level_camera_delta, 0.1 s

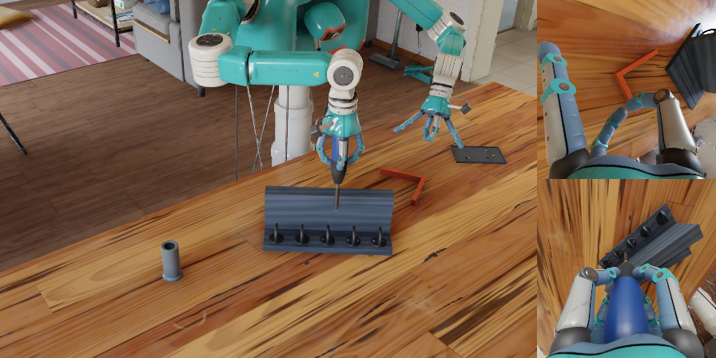R 155 689 1152, 0 100 0, -3 0 100, 28, tips 0 -20 123, 20 0 122, 0 21 123, -21 0 122. L 446 831 1492, -24 86 -46, 1 -47 -88, 4, tips 0 9 111, 95 0 110, 0 -8 110, -94 0 111. Base. Camera 1702, 0 54 84, 100 0 0

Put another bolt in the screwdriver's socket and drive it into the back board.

R500538503500500500485t500532477i459502465m501458465r540503467 L529507511516462515501t500500500i502500499m500499500r497500497 B500500500
